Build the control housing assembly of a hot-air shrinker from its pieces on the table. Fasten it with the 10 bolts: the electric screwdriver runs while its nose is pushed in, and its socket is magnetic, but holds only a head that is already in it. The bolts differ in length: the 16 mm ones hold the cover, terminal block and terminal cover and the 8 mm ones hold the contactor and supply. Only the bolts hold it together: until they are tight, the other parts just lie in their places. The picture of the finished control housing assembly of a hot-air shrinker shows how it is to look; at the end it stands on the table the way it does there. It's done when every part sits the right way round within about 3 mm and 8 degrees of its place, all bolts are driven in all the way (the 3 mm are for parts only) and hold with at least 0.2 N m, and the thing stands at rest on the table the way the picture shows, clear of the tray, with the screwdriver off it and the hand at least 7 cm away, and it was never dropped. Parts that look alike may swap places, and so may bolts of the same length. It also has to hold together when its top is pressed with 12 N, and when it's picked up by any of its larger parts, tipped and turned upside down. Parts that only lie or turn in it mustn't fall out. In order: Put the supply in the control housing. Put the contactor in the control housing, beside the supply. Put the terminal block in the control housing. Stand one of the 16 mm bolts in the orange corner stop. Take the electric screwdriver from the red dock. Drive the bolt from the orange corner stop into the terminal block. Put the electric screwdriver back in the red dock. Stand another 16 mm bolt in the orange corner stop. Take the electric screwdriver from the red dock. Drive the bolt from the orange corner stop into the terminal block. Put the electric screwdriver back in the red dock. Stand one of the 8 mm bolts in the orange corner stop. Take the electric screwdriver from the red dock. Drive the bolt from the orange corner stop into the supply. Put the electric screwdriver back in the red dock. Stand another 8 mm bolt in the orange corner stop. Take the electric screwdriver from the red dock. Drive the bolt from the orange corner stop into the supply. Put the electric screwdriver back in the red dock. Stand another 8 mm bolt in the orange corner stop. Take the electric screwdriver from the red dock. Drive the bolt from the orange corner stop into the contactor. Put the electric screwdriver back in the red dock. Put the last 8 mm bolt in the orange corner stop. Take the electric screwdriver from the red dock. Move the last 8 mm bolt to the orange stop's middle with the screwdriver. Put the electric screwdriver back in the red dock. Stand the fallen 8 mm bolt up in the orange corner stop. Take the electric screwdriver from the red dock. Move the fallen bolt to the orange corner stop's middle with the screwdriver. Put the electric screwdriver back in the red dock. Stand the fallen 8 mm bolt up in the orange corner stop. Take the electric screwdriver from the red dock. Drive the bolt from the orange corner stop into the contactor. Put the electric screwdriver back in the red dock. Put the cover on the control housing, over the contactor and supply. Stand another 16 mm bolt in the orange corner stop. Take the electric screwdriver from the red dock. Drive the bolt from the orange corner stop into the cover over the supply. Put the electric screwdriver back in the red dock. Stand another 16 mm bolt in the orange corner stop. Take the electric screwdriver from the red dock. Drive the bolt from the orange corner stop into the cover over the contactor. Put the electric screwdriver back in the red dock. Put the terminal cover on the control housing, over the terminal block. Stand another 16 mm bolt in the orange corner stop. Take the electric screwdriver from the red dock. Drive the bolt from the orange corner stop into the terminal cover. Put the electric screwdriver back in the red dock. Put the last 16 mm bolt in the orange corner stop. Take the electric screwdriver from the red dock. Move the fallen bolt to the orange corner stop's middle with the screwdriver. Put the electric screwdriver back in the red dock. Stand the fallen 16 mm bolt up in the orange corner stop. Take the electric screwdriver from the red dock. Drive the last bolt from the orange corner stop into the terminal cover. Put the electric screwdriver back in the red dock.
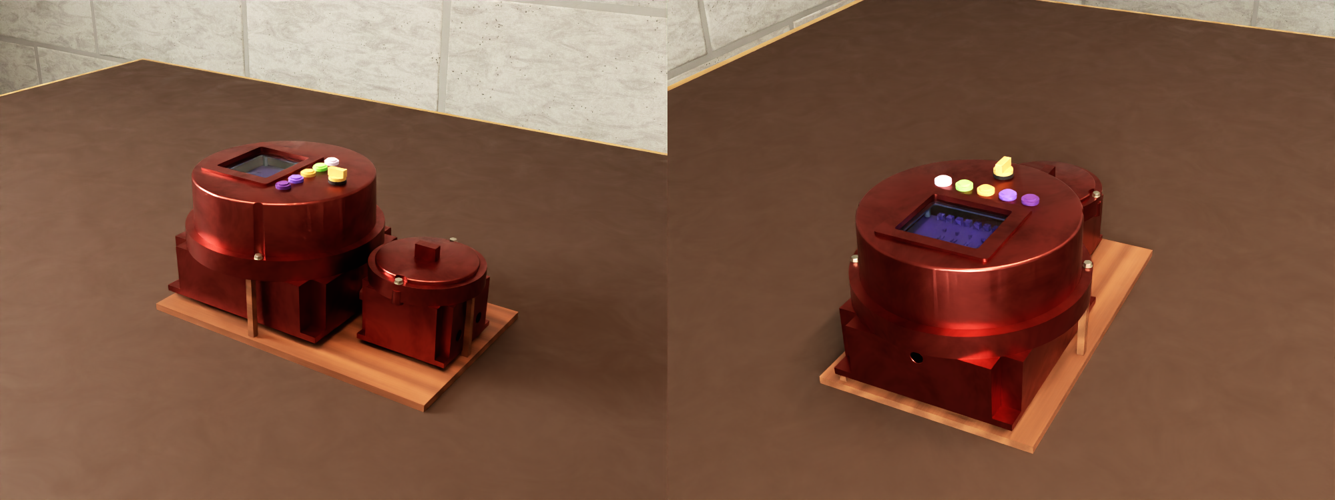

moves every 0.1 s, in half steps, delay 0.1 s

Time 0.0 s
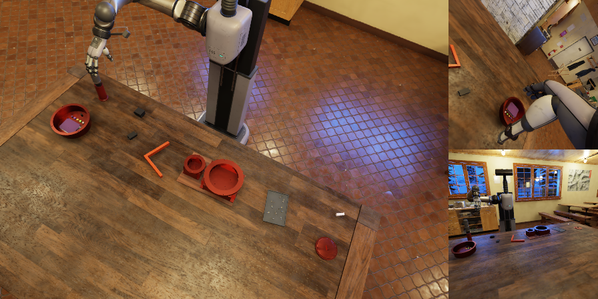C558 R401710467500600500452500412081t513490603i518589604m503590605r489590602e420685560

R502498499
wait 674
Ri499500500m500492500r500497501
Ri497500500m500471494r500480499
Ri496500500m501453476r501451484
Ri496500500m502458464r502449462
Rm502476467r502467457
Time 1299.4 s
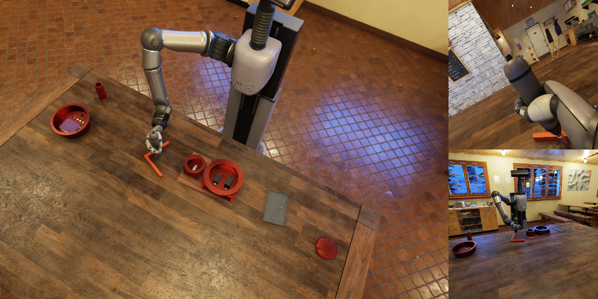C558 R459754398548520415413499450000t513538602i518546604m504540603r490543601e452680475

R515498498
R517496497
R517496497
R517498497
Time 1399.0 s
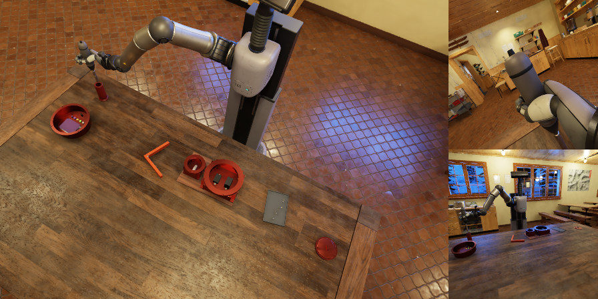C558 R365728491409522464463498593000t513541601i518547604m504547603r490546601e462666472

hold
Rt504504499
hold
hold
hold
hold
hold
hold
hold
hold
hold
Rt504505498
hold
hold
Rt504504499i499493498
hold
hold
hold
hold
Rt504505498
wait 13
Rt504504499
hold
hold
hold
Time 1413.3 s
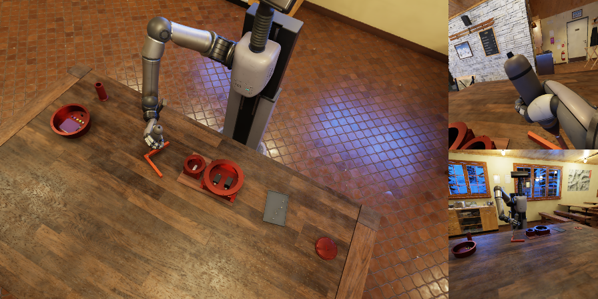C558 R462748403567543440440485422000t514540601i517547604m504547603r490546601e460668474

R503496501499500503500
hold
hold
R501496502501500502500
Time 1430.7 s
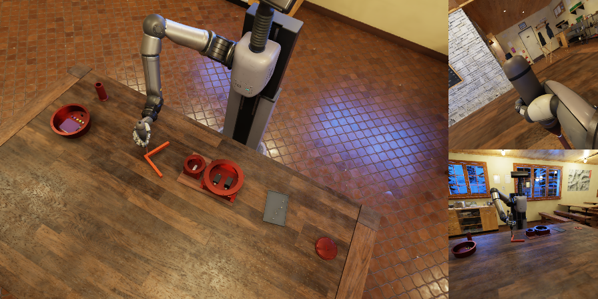C558 R448743401542517411410501457000t514540601i517548604m504547603r490546601e454672484

hold
hold
hold
hold
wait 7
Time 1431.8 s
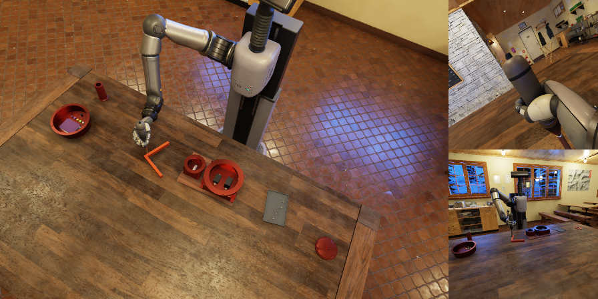C558 R448743401542517411410501457000t514540601i517548604m504547603r490546601e454672484

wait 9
Rt502506498
hold
hold
hold
hold
hold
hold
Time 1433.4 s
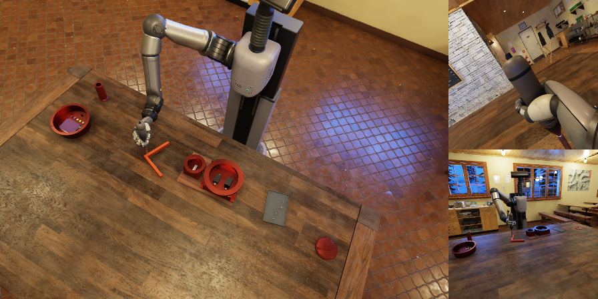C558 R448743401542517411410501457000t513540601i517548604m504547603r490546601e454672484

hold
hold
hold
hold
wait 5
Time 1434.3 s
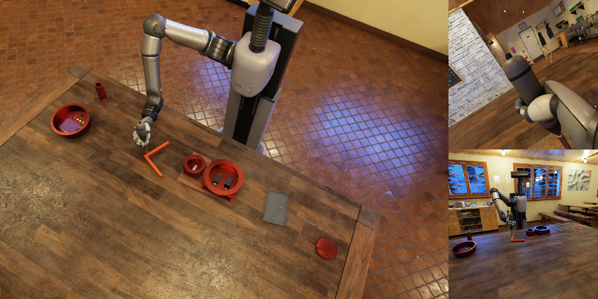C558 R448743401542517411410501457000t513540601i517548604m504547603r490546601e454672484

hold
hold
hold
hold
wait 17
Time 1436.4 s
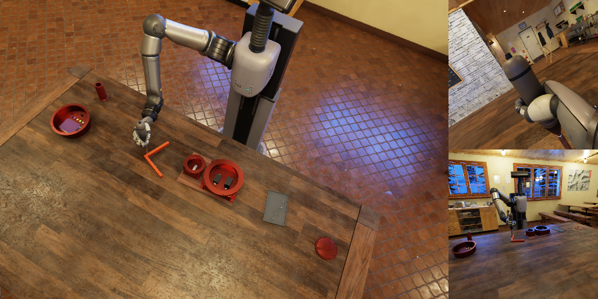C558 R448743401542517411410501457000t513540601i517548604m504547603r490546601e454672484

Rt503506498
hold
hold
hold
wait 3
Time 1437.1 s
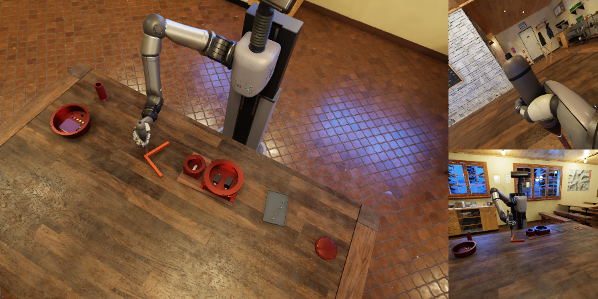C558 R448743401542517411410501457000t513540601i517548604m504547603r490546601e454672484

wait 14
Ri500494498
hold
hold
hold
R503496501
R511492498501498502500
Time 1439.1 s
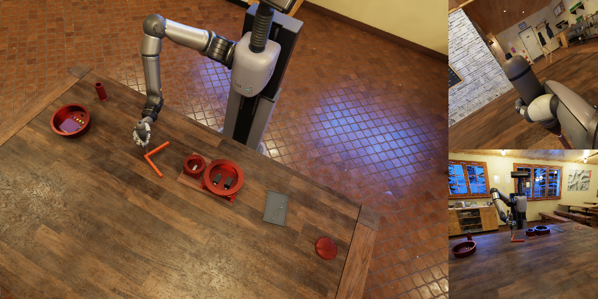C558 R448743401542517411410501457000t513540601i517548604m504547603r490546601e454672484

R524484497501494502500
R544472491501488502500
R563462487500482504500
R583454482500476504500
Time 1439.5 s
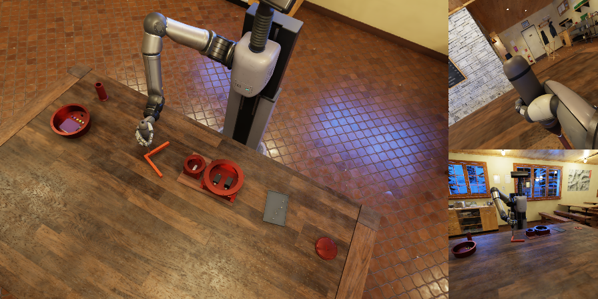C558 R452740400546518413412501453000t513540601i517548604m504547603r490546601e455670484

R600450478500470507500
R609452479500468507500
R616458482498466508500
R618466486497466507500
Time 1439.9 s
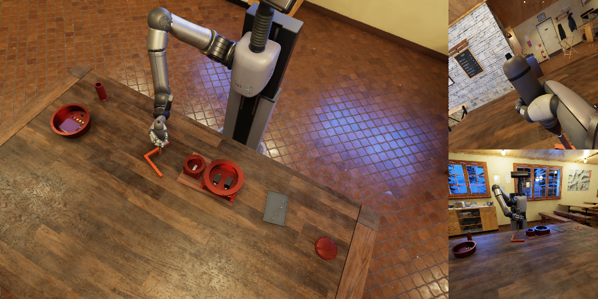C558 R470732396560519423421497438000t513540601i517548604m504547603r490546601e460664482

R620472485497464507500
R622476488497462507500
R621478491497462507500
R624480496497462507500
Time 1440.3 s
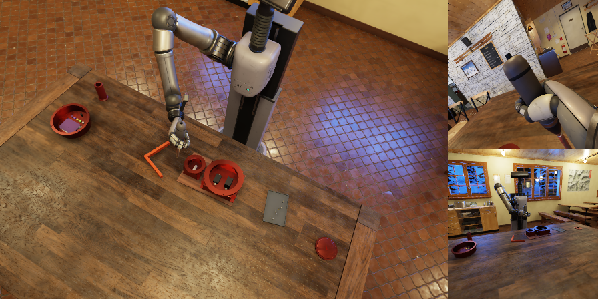C558 R492727393575520437437493422000t513540601i517548604m504547603r490546601e464660477

R626482497497462507500
R626486502495462508500
R625488505494460506500
R623492508494460506500
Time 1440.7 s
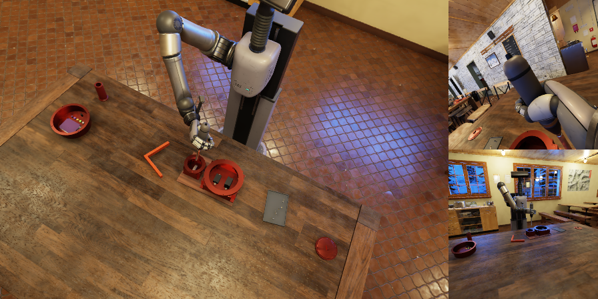C558 R514725393587522456457489410000t513540601i517548604m504547603r490546601e469659470

R621496512494460506500
R620506515494458506500
R619514518493458504500
R612524518493460504500
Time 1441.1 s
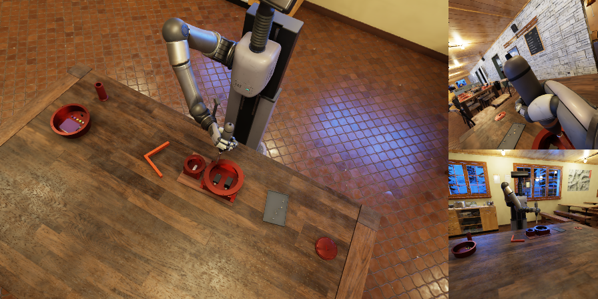C558 R536725395595524479482484403000t514540601i517548604m504547603r490546601e475659461

R600532520493464504500
R572534514495474503500
R540532508497486502500
R515522502498494501500
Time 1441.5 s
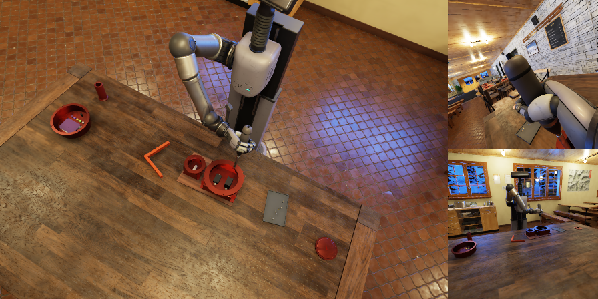C558 R552731398597525497502481402000t514540601i517548604m504547603r490546601e481665451

R503512501
hold
hold
hold
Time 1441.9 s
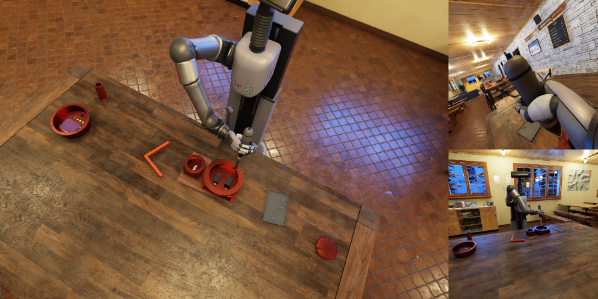C558 R553734398597524499504480402000t514540601i517548604m504547603r490546601e482668448

hold
hold
hold
hold
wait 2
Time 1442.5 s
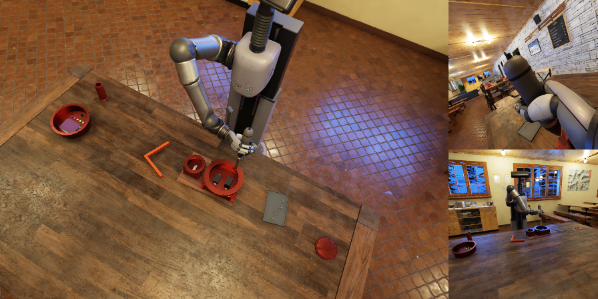C558 R553734398597524499504480402000t514540601i517548604m504547603r490546601e482668448

hold
hold
hold
hold
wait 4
